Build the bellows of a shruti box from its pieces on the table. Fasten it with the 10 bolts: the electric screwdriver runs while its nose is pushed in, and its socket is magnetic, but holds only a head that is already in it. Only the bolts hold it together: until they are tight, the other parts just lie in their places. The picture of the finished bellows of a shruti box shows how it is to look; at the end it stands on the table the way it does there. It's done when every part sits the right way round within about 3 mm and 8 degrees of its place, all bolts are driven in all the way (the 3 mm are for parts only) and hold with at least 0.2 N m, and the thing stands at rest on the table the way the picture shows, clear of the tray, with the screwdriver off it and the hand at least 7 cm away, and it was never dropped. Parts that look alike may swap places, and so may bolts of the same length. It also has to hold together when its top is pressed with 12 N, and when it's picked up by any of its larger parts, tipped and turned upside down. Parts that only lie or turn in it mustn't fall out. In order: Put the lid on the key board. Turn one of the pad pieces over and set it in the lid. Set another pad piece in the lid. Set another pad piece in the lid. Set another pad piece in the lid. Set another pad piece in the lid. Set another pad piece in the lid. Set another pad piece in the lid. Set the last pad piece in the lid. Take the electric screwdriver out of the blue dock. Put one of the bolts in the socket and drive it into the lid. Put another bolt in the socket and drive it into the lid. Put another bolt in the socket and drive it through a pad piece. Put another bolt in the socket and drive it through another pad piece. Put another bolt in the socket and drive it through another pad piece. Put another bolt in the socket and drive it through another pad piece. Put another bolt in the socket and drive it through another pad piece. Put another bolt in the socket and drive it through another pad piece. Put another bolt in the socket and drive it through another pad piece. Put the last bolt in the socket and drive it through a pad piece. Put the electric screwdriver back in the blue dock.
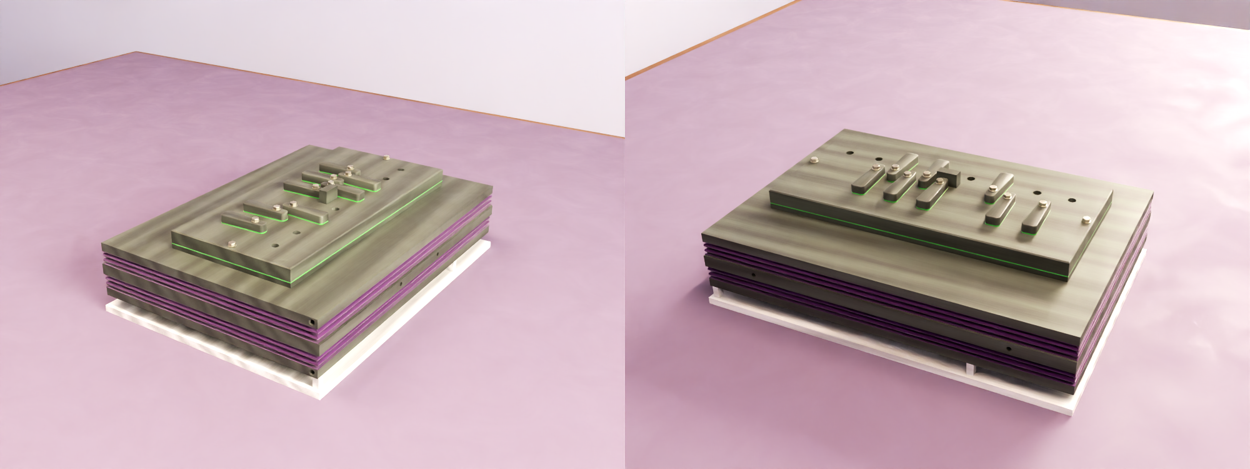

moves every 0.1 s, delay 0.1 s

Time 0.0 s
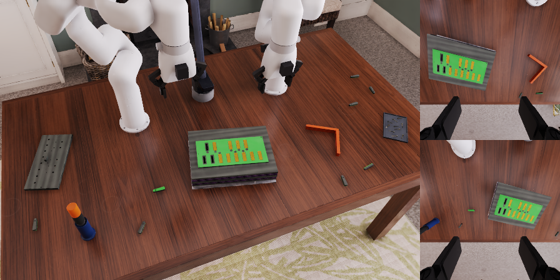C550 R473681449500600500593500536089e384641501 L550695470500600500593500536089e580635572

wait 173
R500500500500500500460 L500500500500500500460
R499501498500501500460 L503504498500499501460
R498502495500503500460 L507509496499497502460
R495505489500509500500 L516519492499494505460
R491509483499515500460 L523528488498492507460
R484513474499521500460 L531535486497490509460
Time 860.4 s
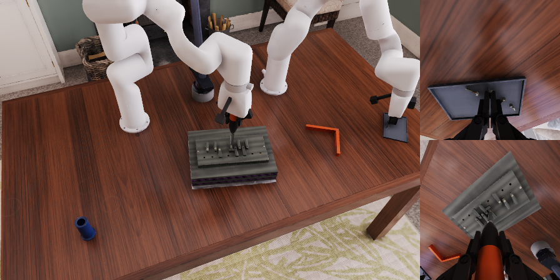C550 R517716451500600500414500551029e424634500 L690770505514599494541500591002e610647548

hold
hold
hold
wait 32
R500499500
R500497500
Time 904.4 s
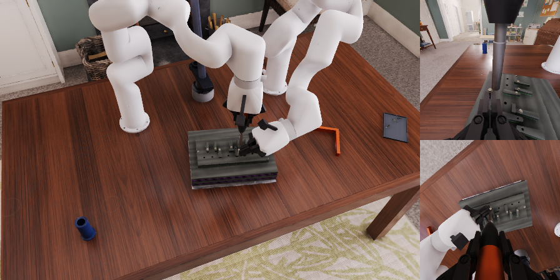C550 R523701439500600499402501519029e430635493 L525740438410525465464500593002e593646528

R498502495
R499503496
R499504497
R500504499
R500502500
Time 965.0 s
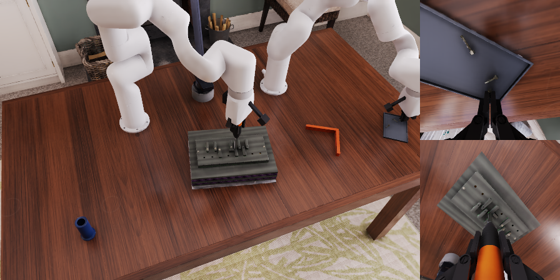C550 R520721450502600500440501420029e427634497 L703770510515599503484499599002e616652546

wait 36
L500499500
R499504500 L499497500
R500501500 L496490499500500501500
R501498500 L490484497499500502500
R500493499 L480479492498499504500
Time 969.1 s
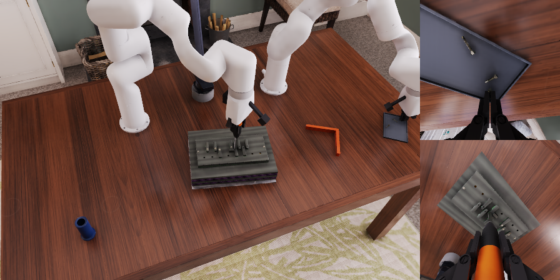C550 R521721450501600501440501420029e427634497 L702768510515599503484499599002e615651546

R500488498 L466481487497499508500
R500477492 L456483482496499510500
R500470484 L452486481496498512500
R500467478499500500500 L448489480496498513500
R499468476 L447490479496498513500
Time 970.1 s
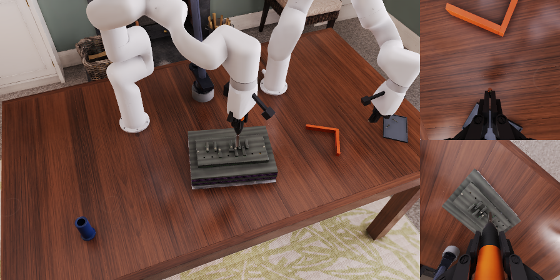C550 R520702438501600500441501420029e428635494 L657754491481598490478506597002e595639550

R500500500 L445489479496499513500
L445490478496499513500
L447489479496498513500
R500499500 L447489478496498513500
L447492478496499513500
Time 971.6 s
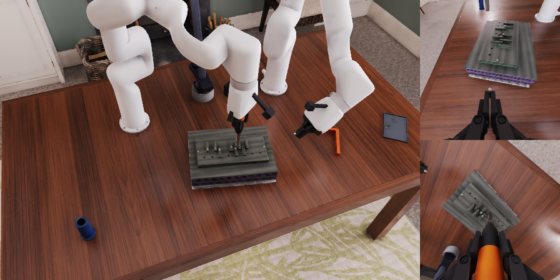C550 R520702438501600500440500420029e429635494 L576741459426560471467505594002e580636548

L447495478497499513500
L447495478497498513500e513506486
L449497478497499512500
L450498478497499512500
L452499479497499511500
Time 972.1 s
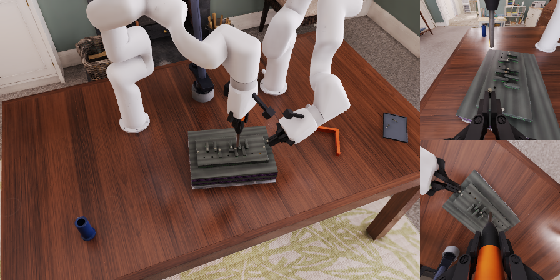C550 R520702438501600500440500420029e428635494 L549739447415541467465502594002e586638541

L455501482498499510500
L464501486498499507500
L473502490499499504500
L483502493
L491501496
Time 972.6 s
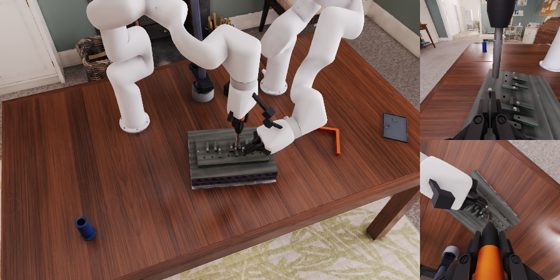C550 R520702438501600500440500420029e429635494 L528739439410526466464499593002e593645530

L497501499
L499500500
hold
hold
hold
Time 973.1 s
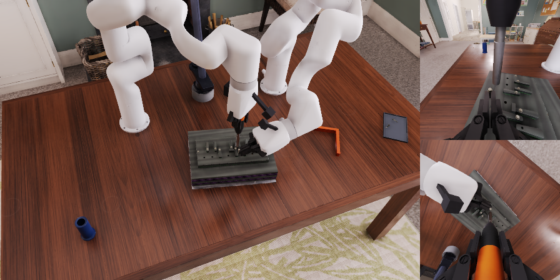C550 R520702438501600500440501420029e429635494 L526739438410526465464500593002e592645529

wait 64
R501500499
R502500498
R504501497
R505500496
R504501496
R502502498
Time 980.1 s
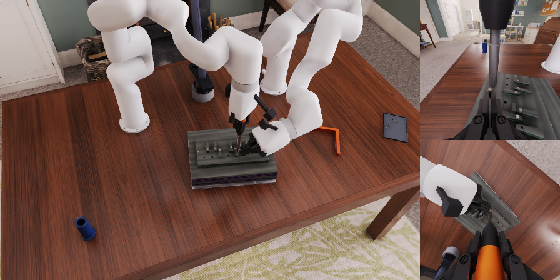C550 R522702437501600500440501420029e430635492 L526739438410526465464500593002e592645529

R501504499
hold
R500502500
R500501500
hold
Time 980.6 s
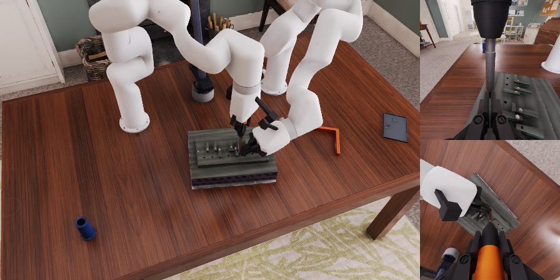C550 R523704436501600500440501420029e430636491 L526739438410526465464500593002e592645529

R500501500
R500501500
R500501500
R500499500 L500499500
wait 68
R500500500500498500500
R500500500500492500500
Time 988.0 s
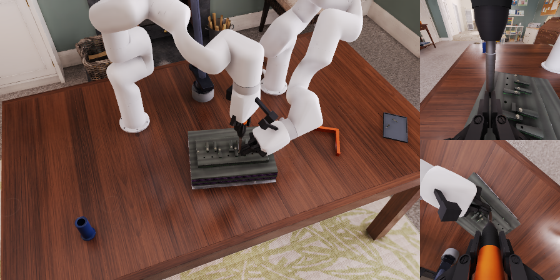C550 R523704436501600500441501420029e430636491 L526739438410526465464500593002e592645529

R500500500500490500500
R500500500500506500500
R500500500500525500500
R500500500500535500500
R500500500500538500500
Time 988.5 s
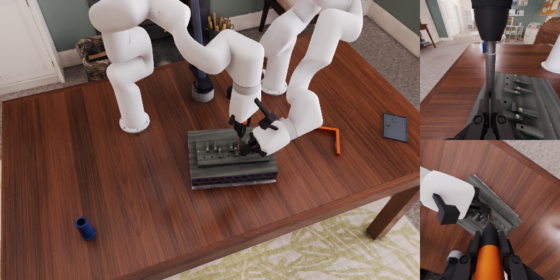C550 R523704436501600500430500429029e430636491 L526739438410527465464500593002e592645529

R500500500500538500500
R500500500500538500500
R500499500500539500500
R500499500500538500500
R501499500500538500500
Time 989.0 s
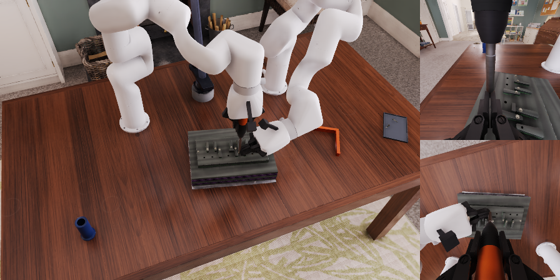C550 R522705436500600499400500491029e430636492 L526739438410526465464500593002e592645529

R501499500500534499500
R501499500500518499500
R501500500500501499500
R500499500500500500500 L500500500
hold
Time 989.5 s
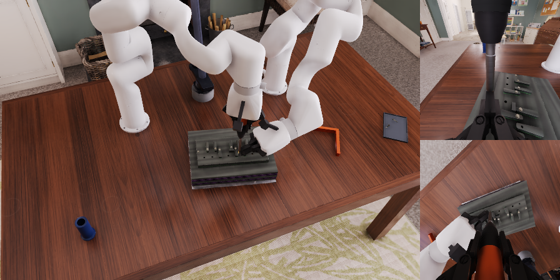C550 R522705436500600499403500525029e431636491 L526739438410526465464500593000e592645529

hold
hold
hold
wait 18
L500500500500500500514
L503499501501500498510
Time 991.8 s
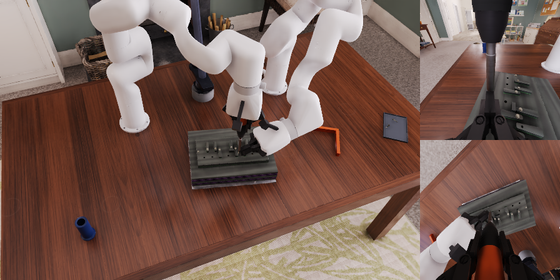C550 R522705436500600499404500527029e431636491 L526739438410526465464500593000e593645529

L507498503501500496500
L518495507503500491500
L529494512506500485500
L540494515508500479500
L546497521509500475500
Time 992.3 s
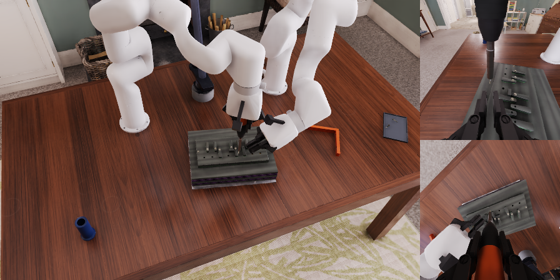C550 R522705436500600499404500527029e431636491 L535737442416542467463500593010e586640536

L552499522510500473500
L552502522511501473500
L554505519511500473500
L554505518510500472500
L554508518510501472500
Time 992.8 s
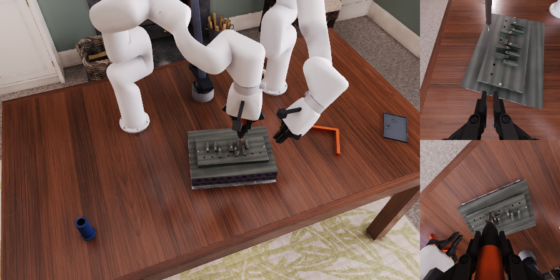C550 R522705436500600499404500527029e431636491 L561738453445581478463500593010e569634552

L552511519511501473500
L545513516509500476500
L536513513507500480500
L523510509505500486500
L512506505503500492500
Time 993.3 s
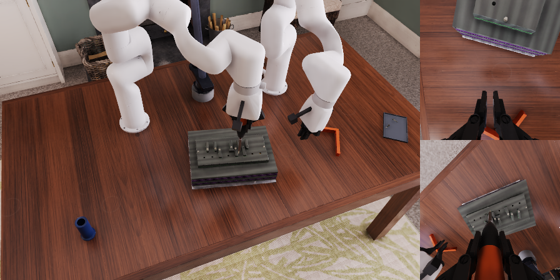C550 R522705436500600499404500527029e431636491 L584744461482598493463500593010e565634554

L504503501
hold
hold
hold
hold
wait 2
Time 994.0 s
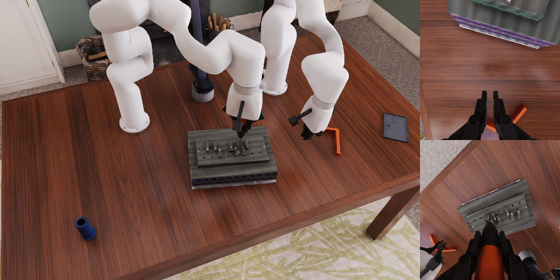C550 R522705436500600499404500527029e431636491 L586745462487599494463500593010e566634554

hold
hold
hold
hold
hold
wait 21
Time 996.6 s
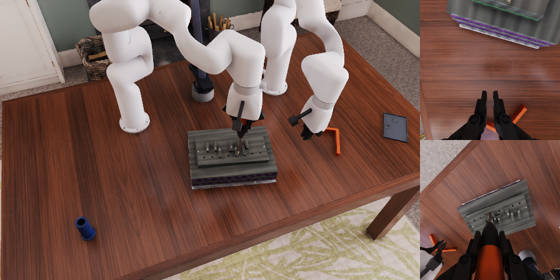C550 R522705436500600499404500527029e431636491 L586745462487599494463500593010e566634554

hold
hold
hold
hold
hold
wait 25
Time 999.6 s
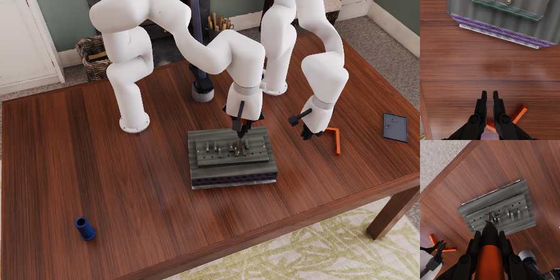C550 R522705436500600499404500527029e431636491 L586745462487599494463500593010e566634554

hold
hold
hold
hold
hold
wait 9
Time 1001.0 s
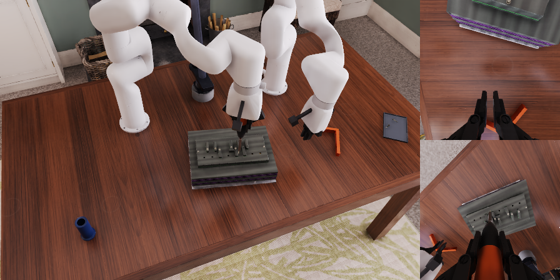C550 R522705436500600499404500527029e431636491 L586745462487599494463500593010e566634554

hold
hold
hold
hold
hold
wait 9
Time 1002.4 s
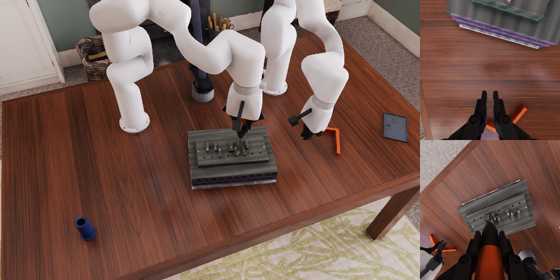C550 R522705436500600499404500527029e431636491 L586745462487599494463500593010e566634554

hold
hold
hold
hold
hold
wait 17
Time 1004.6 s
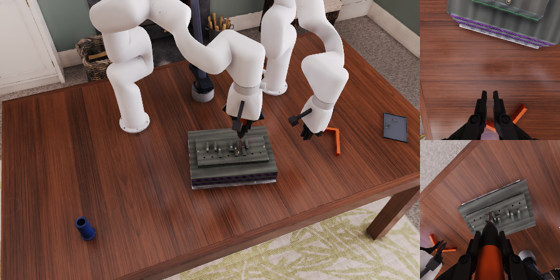C550 R522705436500600499404500527029e431636491 L586745462487599494463500593010e566634554

hold
hold
hold
hold
hold
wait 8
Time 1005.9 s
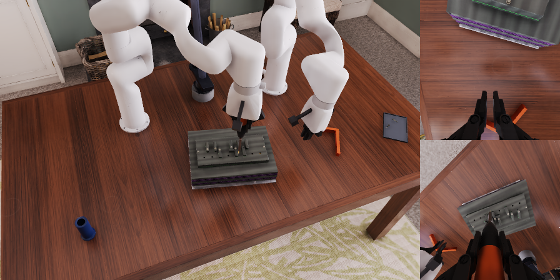C550 R522705436500600499404500527029e431636491 L586745462487599494463500593010e566634554

hold
hold
hold
hold
hold
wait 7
